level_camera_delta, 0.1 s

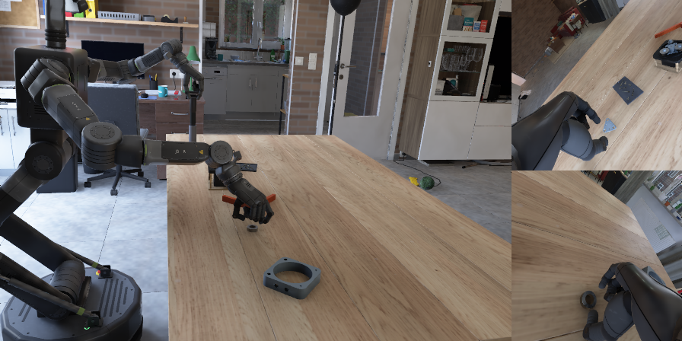R 15 514 1095, 0 100 0, 94 0 -33, 25, tips 17 19 106, 16 74 107, 7 43 74, -10 40 66, -21 39 59. L -254 263 1818, 0 100 0, -99 0 15, 13, tips 15 -27 124, 16 -68 126, 6 -43 74, -10 -40 66, -21 -39 60. Base. Camera 536, 2 31 95, 100 -5 0

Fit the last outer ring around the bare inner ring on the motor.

R501501500500500500501t500500500i500501500m500500500r500500499l501500500 L500500500500500500501t500500500i500500500m500500500l500500500 B500500500
